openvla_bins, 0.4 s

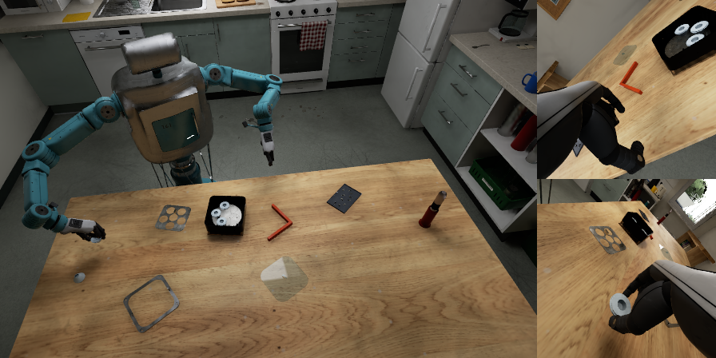R -681 232 1223, 6 66 75, 99 -13 4, 24, tips 15 20 124, 15 73 126, 6 44 69. L -4 -89 1427, 3 66 75, -29 -71 64, 38, tips 15 -11 114, 15 -83 115, 6 -44 74. Base. Camera 1902, -3 -67 -75

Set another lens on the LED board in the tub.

128 127 127 128 128 128 23 128 128 128 128 128 128 128 128 128 128 128 128 128 128 128 101 128 128 128 128 128 128 128 128 128 128 128 128
